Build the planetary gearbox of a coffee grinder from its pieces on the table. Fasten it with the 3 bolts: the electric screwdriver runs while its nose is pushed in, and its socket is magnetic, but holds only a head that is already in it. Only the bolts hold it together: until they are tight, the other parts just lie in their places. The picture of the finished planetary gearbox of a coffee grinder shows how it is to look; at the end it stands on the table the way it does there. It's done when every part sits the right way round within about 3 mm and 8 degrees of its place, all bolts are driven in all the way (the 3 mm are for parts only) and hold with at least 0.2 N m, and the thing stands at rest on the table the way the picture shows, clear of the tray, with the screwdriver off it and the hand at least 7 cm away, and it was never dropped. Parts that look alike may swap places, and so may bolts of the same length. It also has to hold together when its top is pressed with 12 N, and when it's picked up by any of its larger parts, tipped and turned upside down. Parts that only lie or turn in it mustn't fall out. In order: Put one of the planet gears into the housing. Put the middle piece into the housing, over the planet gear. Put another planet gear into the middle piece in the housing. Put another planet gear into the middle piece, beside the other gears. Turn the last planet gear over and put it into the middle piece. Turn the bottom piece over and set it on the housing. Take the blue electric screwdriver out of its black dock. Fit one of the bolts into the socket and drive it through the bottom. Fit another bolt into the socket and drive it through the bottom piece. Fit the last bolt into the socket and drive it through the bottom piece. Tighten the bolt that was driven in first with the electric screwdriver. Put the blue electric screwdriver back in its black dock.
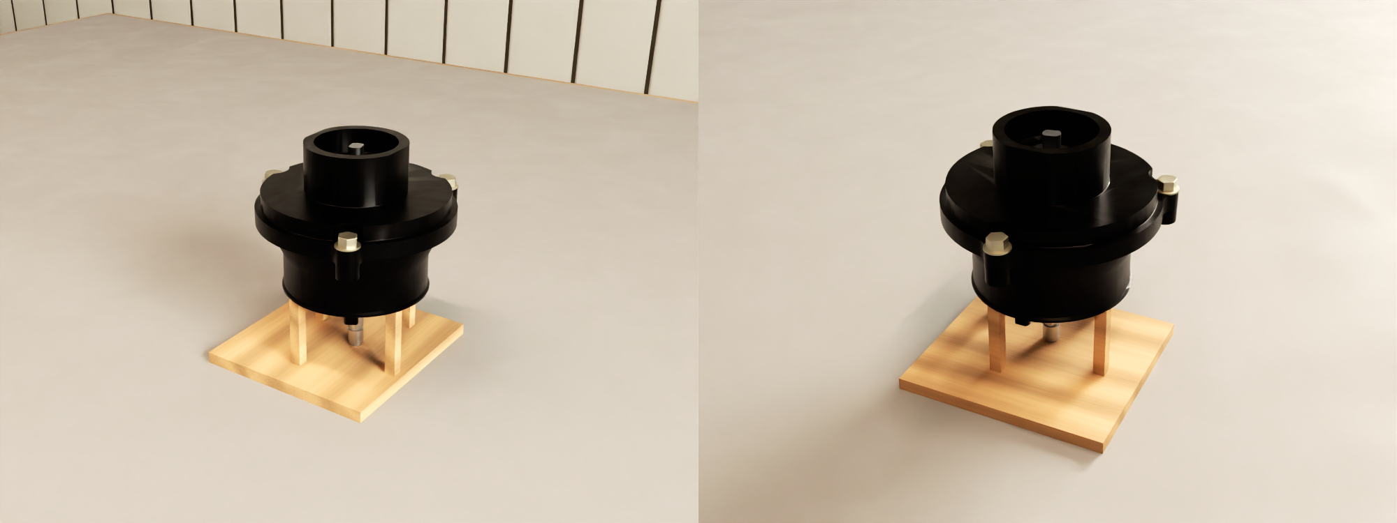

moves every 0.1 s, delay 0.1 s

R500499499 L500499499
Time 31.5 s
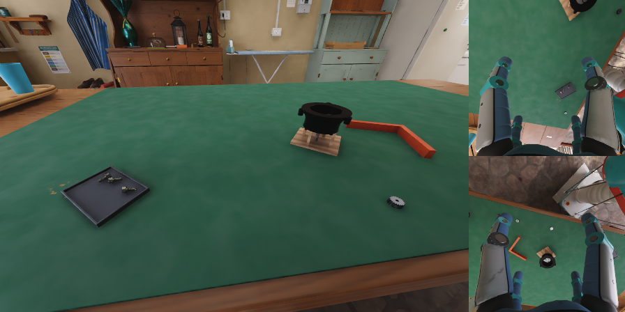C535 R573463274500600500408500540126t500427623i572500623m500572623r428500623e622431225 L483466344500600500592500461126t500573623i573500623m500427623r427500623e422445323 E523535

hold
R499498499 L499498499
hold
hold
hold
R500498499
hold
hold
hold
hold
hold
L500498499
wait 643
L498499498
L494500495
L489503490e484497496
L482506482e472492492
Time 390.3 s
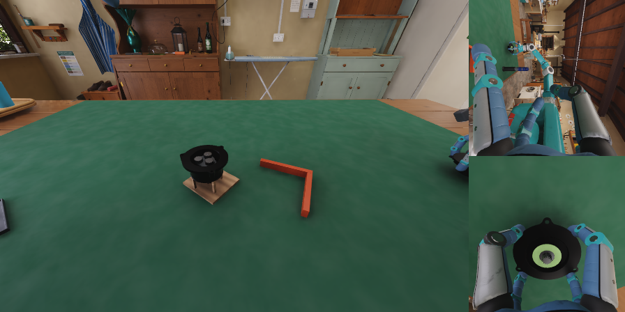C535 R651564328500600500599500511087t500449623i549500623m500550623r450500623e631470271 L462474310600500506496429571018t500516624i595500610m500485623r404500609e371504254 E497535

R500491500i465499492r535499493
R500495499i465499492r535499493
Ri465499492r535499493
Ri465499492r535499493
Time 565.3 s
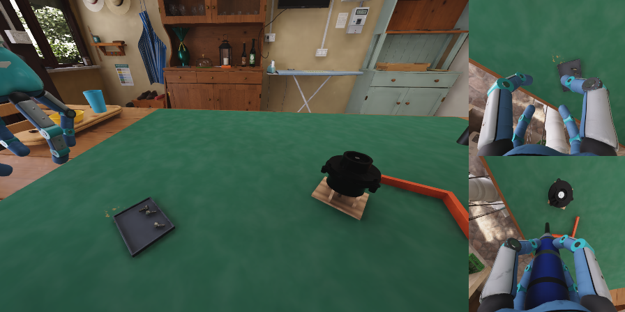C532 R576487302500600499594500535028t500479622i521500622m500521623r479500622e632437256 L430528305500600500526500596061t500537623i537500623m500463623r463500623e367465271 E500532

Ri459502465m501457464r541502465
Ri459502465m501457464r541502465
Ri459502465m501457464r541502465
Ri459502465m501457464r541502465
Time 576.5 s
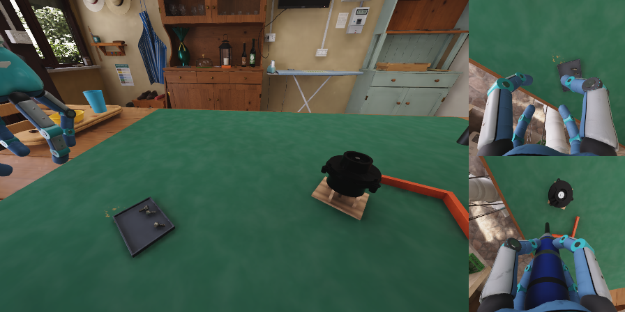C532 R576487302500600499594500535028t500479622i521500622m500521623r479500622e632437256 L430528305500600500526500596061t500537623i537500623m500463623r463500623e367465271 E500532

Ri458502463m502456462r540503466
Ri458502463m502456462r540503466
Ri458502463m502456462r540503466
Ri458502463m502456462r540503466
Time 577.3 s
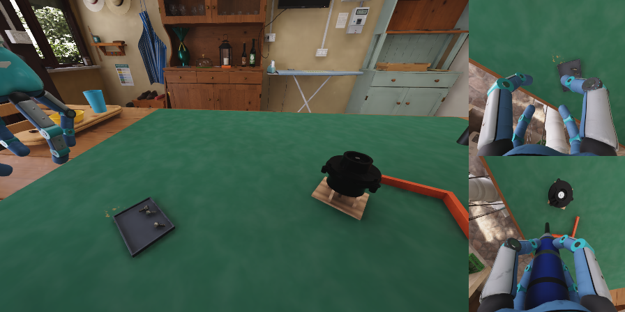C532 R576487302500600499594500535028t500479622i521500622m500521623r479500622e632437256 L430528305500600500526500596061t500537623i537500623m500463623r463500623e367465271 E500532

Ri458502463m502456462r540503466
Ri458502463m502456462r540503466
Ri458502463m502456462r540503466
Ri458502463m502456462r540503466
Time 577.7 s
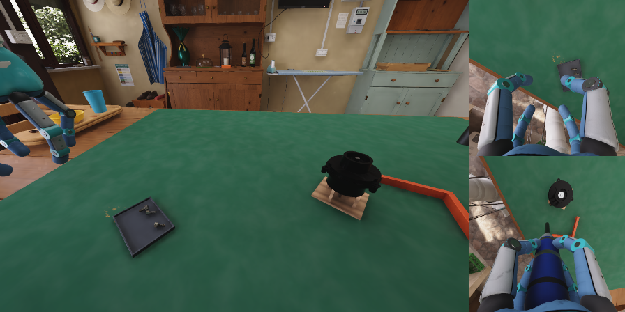C532 R576487302500600499594500535028t500479622i521500622m500521623r479500622e632437256 L430528305500600500526500596061t500537623i537500623m500463623r463500623e367465271 E500532

Ri458502463m502456462r540503466
Ri458502463m502456462r540503466
Ri458502463m502456462r540503466
Ri458502463m502456462r540503466
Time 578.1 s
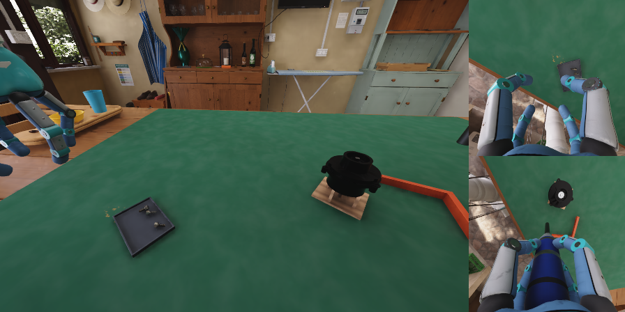C532 R576487302500600499594500535028t500479622i521500622m500521623r479500622e632437256 L430528305500600500526500596061t500537623i537500623m500463623r463500623e367465271 E500532

Ri458502463m502456462r540503466
Ri458502463m502456462r540503466
Ri458502463m502456462r540503466
Ri458502463m502456462r540503466
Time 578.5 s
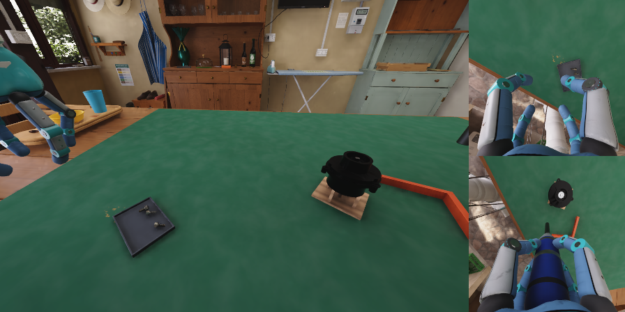C532 R576487302500600499594500535028t500479622i521500622m500521623r479500622e632437256 L430528305500600500526500596061t500537623i537500623m500463623r463500623e367465271 E500532

Rt500530481i458502463m502456462r540503466
Ri458502463m502456462r540503466
Ri458502463m502456462r540503466
Ri458502463m502456461r540503466
Ri458502463m502456461r540503466
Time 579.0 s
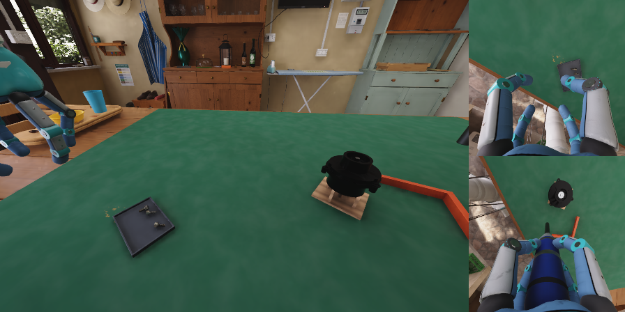C532 R576487302500600499594500535028t500479622i521500622m500521623r479500622e632437256 L430528305500600500526500596061t500537623i537500623m500463623r463500623e367465271 E500532

Ri458502463m502456461r540503466
Ri458502463m502456461r540503466
Ri458502463m502456461r540503466
Ri458502463m502456461r540503466
Ri458502463m502456461r540503466
Ri458502463m502456461r540503466
Ri458502463m502456461r540503466
Ri458502463m502456461r540503466
Ri458502463m502456462r540503467
Ri458503463m502456462r540503467
Ri458503463m502456462r540503467
Ri458503463m502456462r540503467
Ri458503463m502456462r540503467
Ri458503463m502456462r540503467
Ri458503463m502456462r540503467
Ri458503463m502456462r540503467
Ri458503463m502456462r540503467 L500498499500502500500
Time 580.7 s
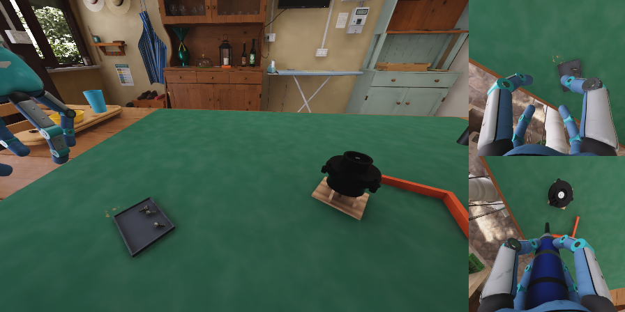C532 R576487302500600499594500535028t500479622i521500622m500521623r479500622e632437256 L430528305500600500526500596061t500537623i537500623m500463623r463500623e367465271 E500532

Ri458503463m502456462r540503467 L501499499500505500500
Ri458503463m502456462r540503467 L503501499500511500500t500499500i497500500m500502500r502500500
Ri458503463m502456462r540503467 L505504499500518500500t500495500i491500499m500508499r508500499
Ri458503463m502456462r540503467 L507505499500524500500t500491498i486500497m500514497r514500497
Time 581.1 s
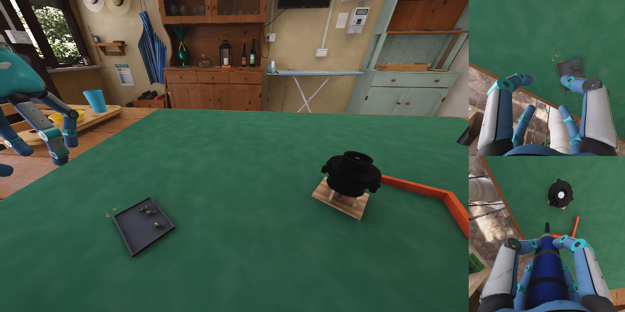C532 R576487302500600499594500535028t500479622i521500622m500521623r479500622e632437256 L431529305500600500535500594061t500537623i537500623m500463623r463500623e367465271 E500532

Ri458503463m502456462r540503467 L510506499500528500500t500488497i483500495m500517495r517500495
Ri458503463m502456462r540503467 L511507499500529500500t500491498i489500497m500512497r512500497
Ri458503463m502456462r540503467 L510508499500529500500t500491498i489500497m500511497r511500497
Ri458503463m502456462r540503467 L509507499500529500500t500495500i495500500m500505500r505500500
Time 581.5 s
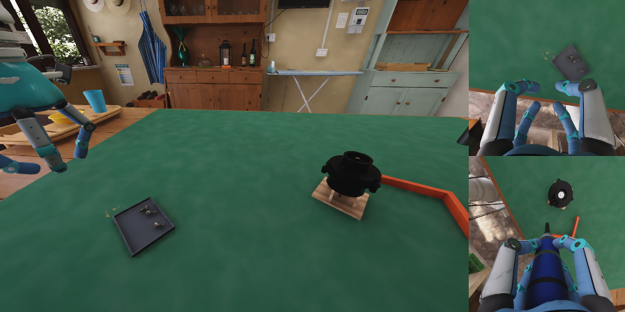C532 R576487302500600499594500535028t500479622i521500622m500521623r479500622e632437256 L435532305499600500569500572034t500526620i521500619m500478619r478500619e370468274 E500532

Ri458503463m502456462r540503467 L509506499500529500500t500505503i510500504m500490504r491500504
Ri458503463m502456462r540503467 L509506499500528500500t500505504i510500505m500490505r490500505
Ri458503463m502456462r540503467 L508507500500528500500t500504502e506502506
Ri458503463m502456461r540503467e500500500 L508507500500529500500i499500500m500500501r500500501
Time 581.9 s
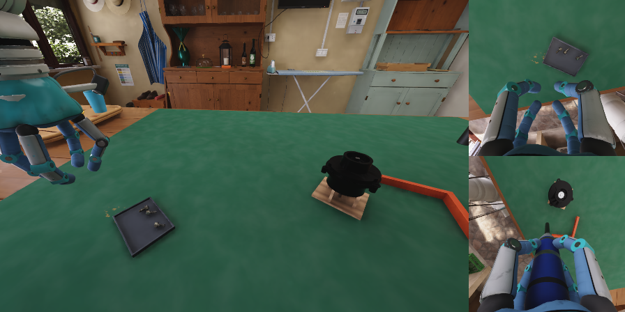C532 R576487302500600499594500535028t500479622i521500622m500521623r479500622e632437256 L439536304499600500593501536037t500526623i524500622m500476622r476500622e373471278 E500532

Ri458503463m502456461r540503467 L508507500500530500500t500495498i491500497m500509497r508500497
R500498499i458503463m502456461r540503467 L508507500500530500500t500491497i486500495m500514495r514500495e506503506
Ri458503463m502456462r540503467 L509504500500529499500t500489496i485500494m500515494r515500494
Ri458503463m502456461r540503467 L510506499500529499500t500494498i492500497m500508497r508500497
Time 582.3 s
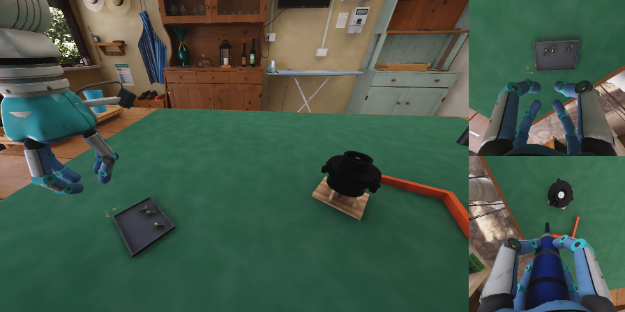C532 R576487302500600499594500535028t500479622i521500622m500521623r479500622e632437256 L442540305499600500600501491028t500522622i519500621m500481621r480500621e376473280 E500532

Ri458503463m502456461r540503467 L509508499500529500500t500495499i492500498m500507498r508500498
Ri458503463m502456461r540503467 L509507500500529500500t500498500i498500500m500502500r502500500
Ri458503463m502456461r540503467 L509505500500528500500t500496499i495500499m500505499r505500499
Ri458503463m502456461r540503467 L510505499500528500500t500498500i498500500m500502500r502500500
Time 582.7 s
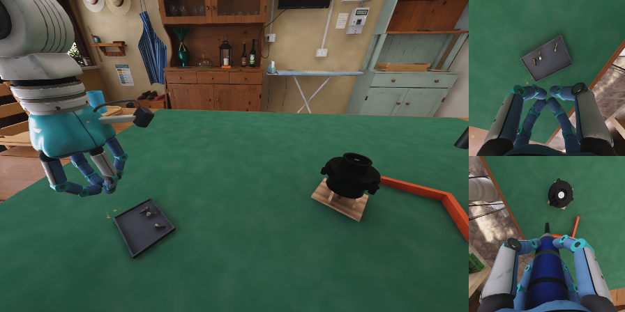C531 R578489302500600499593500536028t500479622i521500622m500521623r479500622e634438257 L448545303500600500589500455012t500515619i510500618m500490618r490500618e382476281 E500532

Ri458503463m502456461r540503467 L509506499501529500500t500496499i496500499m500505499r504500499
Ri458503463m502456461r540503467 L509507500501529500500t500496499i495500498m500505498r505500498
Ri458503463m502456461r540503467 L509507500500529500500i495500498m500506498r505500498
Ri458503463m502456461r540503467 L509507499500530500500t500497499i495500498r505500498
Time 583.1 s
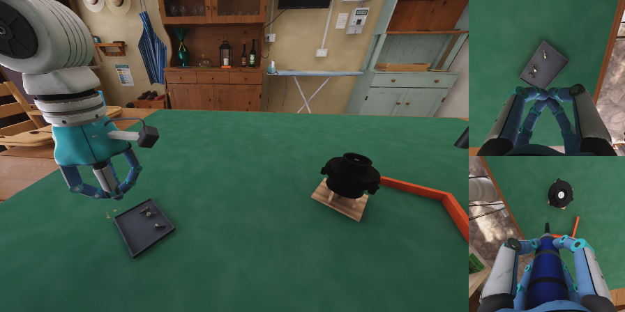C531 R578489302500600499593500536028t500479622i521500622m500521623r479500622e634438257 L453549304500600500557501418005t500511619i507500618m500492618r493500617e386478284 E500532

Ri458503463m502456461r540503467 L508506498500530500500t500507505i511500506m500491505r490500506
Ri458503463m502456461r540503467 L508506498500529500500
Ri458503463m502456461r540503467 L509506499500528500500
Ri458503463m502456461r540503467 L510506498500528500500
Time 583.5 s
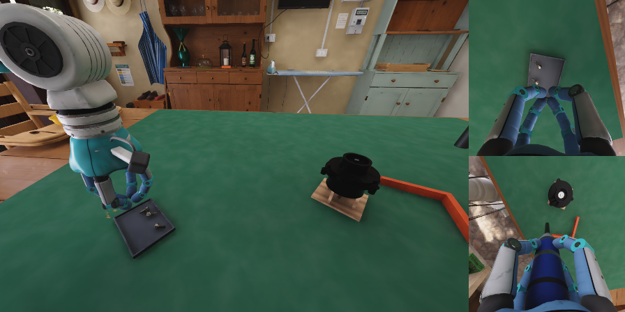C531 R578489302500600499593500536028t500479622i521500622m500521623r479500622e634438257 L457553303499600500515500401014t500515622i513500622m500487621r488500622e389480286 E500532

Ri458503463m502456461r540503467 L510507498500529500500
Ri458503463m502456461r540503467 L509507498500529500500r499500500
Ri458503463m502456461r540503467 L509507500500529499500
Ri458503463m502456461r540503467 L508508499500527499500
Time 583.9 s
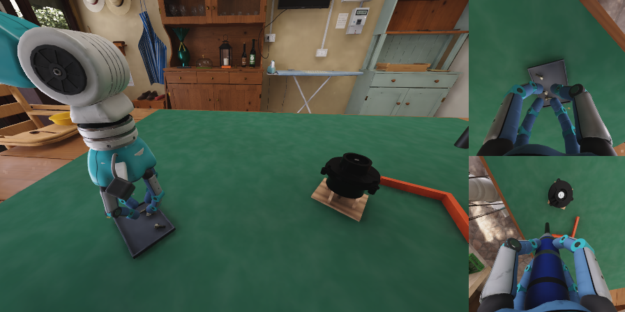C531 R578489302500600499593500536028t500479622i521500622m500521623r479500622e634438257 L461556303499600500471500404020t500517623i517500623m500484623r484500623e394481289 E500532

Ri458503463m502456461r540503467 L506509498500522500500
Ri458503463m502456461r540503467 L505508498500515500500
Ri458503463m502456461r540503467 L502506499500508500500
Ri458503463m502456461r540503467 L501504499
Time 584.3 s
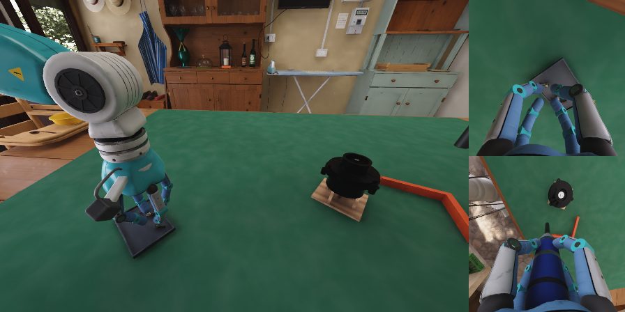C531 R578489302500600499593500536028t500479622i521500622m500521623r479500622e634438257 L464561303500600500441500419020t500517623i517500623m500483623r483500623e397483290 E500532

Ri458503463m502456461r540503467 L500501499500501500500
Ri458503463m502456461r540503467
Ri458503463m502456461r540503467
Ri458503463m502456461r540503467
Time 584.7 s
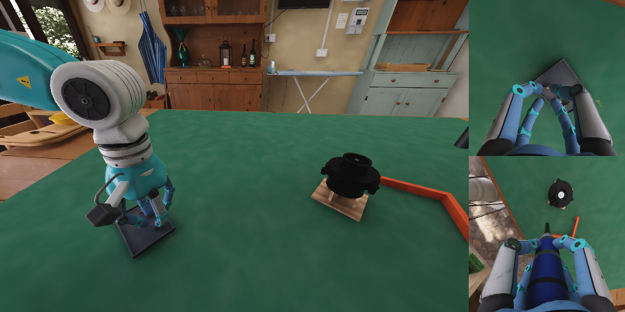C531 R578489302500600499593500536028t500479622i521500622m500521623r479500622e634438257 L464563303500600500439500421020t500517623i517500623m500483623r483500623e398484290 E500532

Ri458503463m502456461r540503467
Ri458503463m502456461r540503467
Ri458503463m502456461r540503467
Ri458503463m502456461r540503467
Ri458503463m502456461r540503467
Ri458503463m502456461r540503467
Ri458503463m502456461r540503467
Ri458503463m502456461r540503467
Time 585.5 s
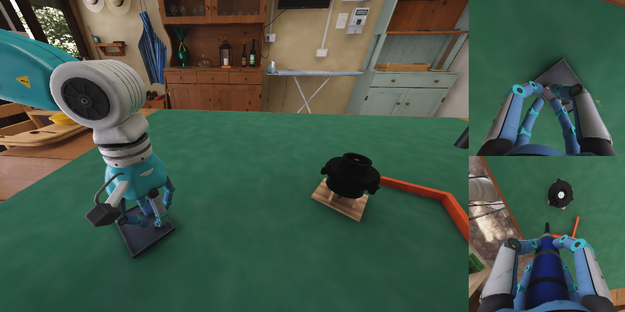C531 R578489302500600499593500536028t500479622i521500622m500521623r479500622e634438257 L464562303500600500439500421020t500517623i517500623m500483623r483500623e398484290 E500532

Ri458503463m502456461r540503467
Ri458503463m502456461r540503467
Ri458503463m502456461r540503467
Ri458503463m502456461r540503467
Ri458503463m502456461r540503467
Ri458503463m502456461r540503467
Ri458503463m502456461r540503467
Ri458503463m502456461r540503467
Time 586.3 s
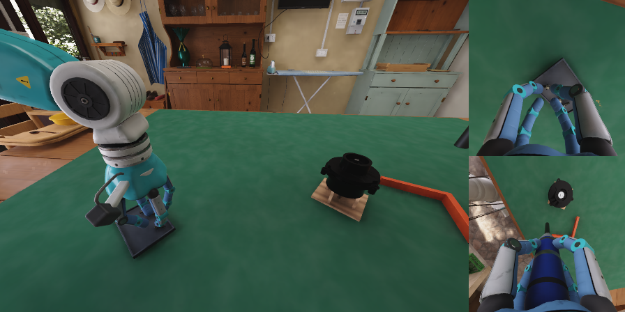C531 R578489302500600499593500536028t500479622i521500622m500521623r479500622e634438257 L464562303500600500439500421020t500517623i517500623m500483623r483500623e398484290 E500532

Ri458503463m502456461r540503467
Ri458503463m502456461r540503467
Ri458503463m502456461r540503467
Ri458503463m502456461r540503467 L500501500
Ri458503463m502456461r540503467 L499506501501501500500
Ri458503463m502456461r540503467 L499509501501502500500
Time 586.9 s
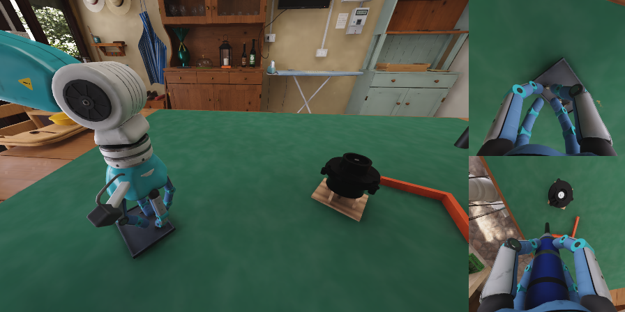C531 R578489302500600499593500536028t500479622i521500622m500521623r479500622e634438257 L464563303500600500438500421020t500517623i517500623m500483623r483500623e398484290 E500532

Ri458503463m502456461r540503467 L499510500500502500500
Ri458503463m502456461r540503467 L499509500
Ri458503463m502456461r540503467 L499507500
Ri458503463m502456461r540503467 L500503499
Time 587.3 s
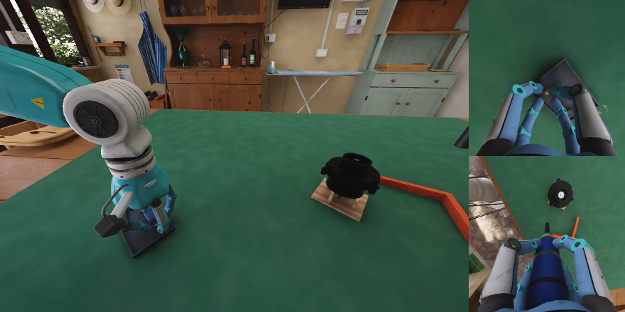C531 R578489302500600499593500536028t500479622i521500622m500521623r479500622e634438257 L464568304500600500437500423020t500517623i517500623m500483623r483500623e398487290 E500532

Ri458503463m502456461r540503468 L500500499
Ri458503463m502456461r540503468
Ri458503463m502456461r540503467
Ri458503463m502456461r540503467
Rt501529481i458503463m502456461r540503468 Lt500494500i494500500m500504500r505500500
Ri458503463m502456461r540503468
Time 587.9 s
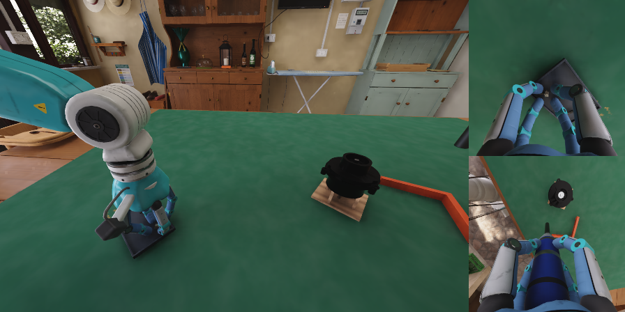C531 R578489302500600499593500536028t500479622i521500622m500521623r479500622e634438257 L464569304500600500437500423020t500517623i517500623m500484623r483500623e398488290 E500532

Ri458503463m502456461r540503468 Lt500494500i494500500m500505500r505500500
Ri458503463m502456461r540503468 Lt500494500i494500500m500505500r505500500
Ri458503463m502456461r540503468 Lt500494500i494500500m500505500r505500500
Ri458503463m502456461r540503468 Lt500499499i493500499m500503500r506500500
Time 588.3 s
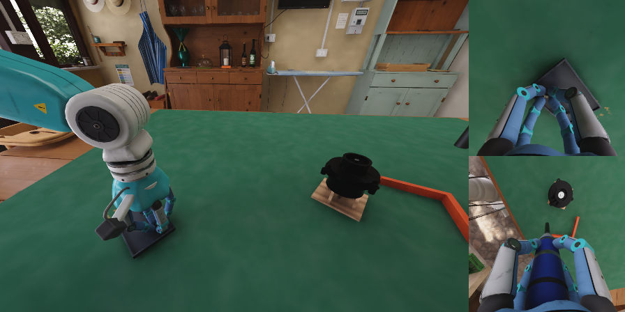C531 R578489302500600499593500536028t500479622i521500622m500521623r479500622e634438257 L464569304500600500437500423009t500510624i511500624m500488623r488500623e398488290 E500532

Ri458503463m502456461r540503468 Lt500497498i496500498m500503499r503500499
Ri458503463m502456461r540503468 Lt500494496i492500494m500508495r508500495
Ri458503463m502456461r540503468 Li492500495
Ri458503463m502456461r540503468
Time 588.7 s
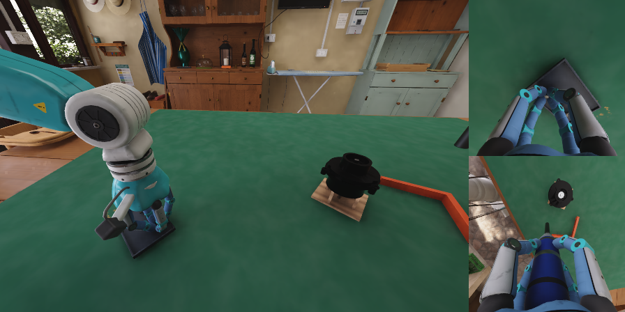C531 R578489302500600499593500536028t500479622i521500622m500521623r479500622e634438257 L464569304500600500437500423006t500508623i509500624m500489624r490500624e398487290 E500532

Ri458503463m502456461r540503468 Lt500495498m500507497
Ri458503463m502456461r540503468
Ri458503463m502456461r540503468 L500498499500499500500t500496498r508500496
Ri458503463m502456461r540503468 L500498499500493500500
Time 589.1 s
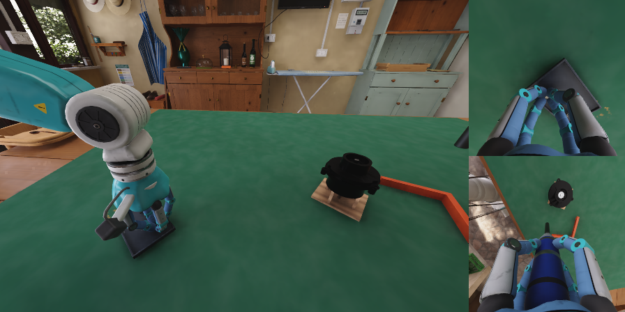C531 R578489302500600499593500536028t500479622i521500622m500521623r479500622e634438257 L464569304500600500437500423005t500507623i509500623m500489623r490500623e398488290 E500532

Ri458503463m502456461r540503468 L499498498500486500500
Ri458503463m502456461r540503468 L498498498500477500500
Ri458503463m502456461r540503468 L498498498500470500500
Ri458503463m502456461r540503468 L498499498500466500500
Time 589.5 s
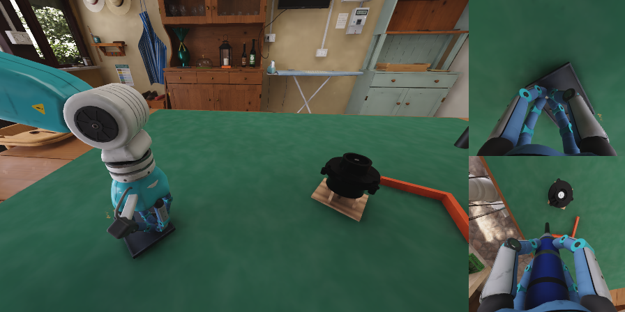C531 R578489302500600499593500536028t500479622i521500622m500521623r479500622e634438257 L463569303500600500455500411005t500507623i509500623m500489623r490500623e398489289 E500532

Ri458503463m502456461r540503468 L498499498501464500500
Ri458503463m502456461r540503468 L497498497500465500500m499508496
Ri458503462m502456460r540503467 L497498497500465500500i493499497r508499496
Ri458503462m502456460r540503467 L497499497500464500500i493499497m499508496r508499496
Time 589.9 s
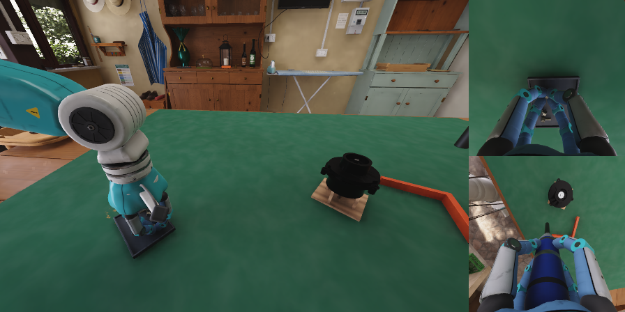C531 R578489302500600499593500536028t500479622i521500622m500521623r479500622e634438257 L463569303500600500506500400005t500507623i508500623m500489623r490500623e396492287 E500532

Ri458503463m502456461r540503468 L497499497500464500500i493499497m499508496r508499496
Ri458503463m502456461r540503468 L497498497500465500500i493499496m499508496r508499495
Ri458503463m502456461r540503468 L497498497500465501500i493499496m499508496r508499495
Ri458503462m502456460r540503467 L498498498500465500500i493499496m499508496r508499495
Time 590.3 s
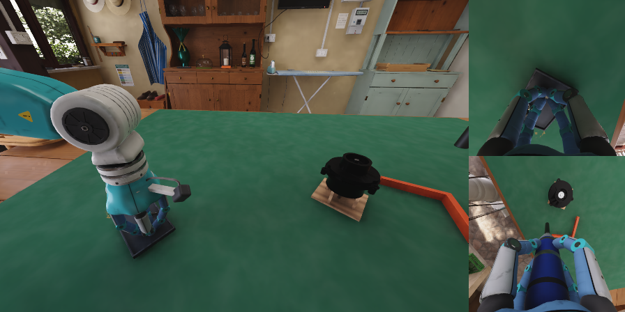C531 R578489302500600499593500536028t500479622i521500622m500521623r479500622e634438257 L461569302500600500557500418005t500507623i508500624m500489623r490500623e394496285 E500532

Rt501529481i458503462m502456460r540503467 L499498498500464500500t500497499i494499497m499508496r508499496
Rt501529481i458503462m502456460r540503467 L499499498500465500500i494499497m499508496r508499496
Rt501529481i458503463m502456461r540503468 L499499498500465500500i494499497m499508496r508499496
Rt501529481i458503463m502456461r540503468 L499499499501465500500i494499497m499508496r509499496
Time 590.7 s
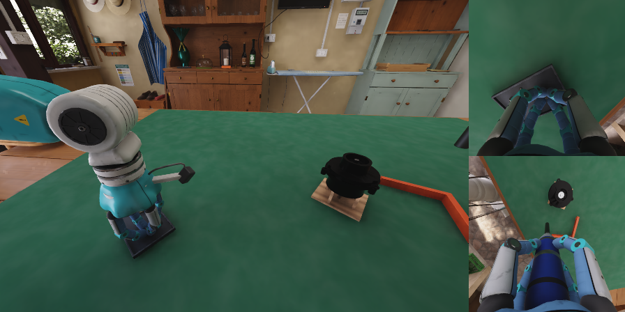C531 R578489302500600499593500536028t500479622i521500622m500521623r479500622e634438257 L461569301500600499591500459005t500508623i508500623m500489623r490500623e393500283 E500532

Rt501529481i458503462m502456460r540503467 L499499499501464500500i494499497m499508496r509499496
Rt501529481i458503462m502456460r540503467 L500499499500465500500i494499497m499508496r508499496
Rt501529481i458503462m502456460r540503467 L500499499500468500500i494499497m499508496r508499496
Rt501529481i458503462m502456460r540503467 L500499500500476500500i494499497m499508496r508499496
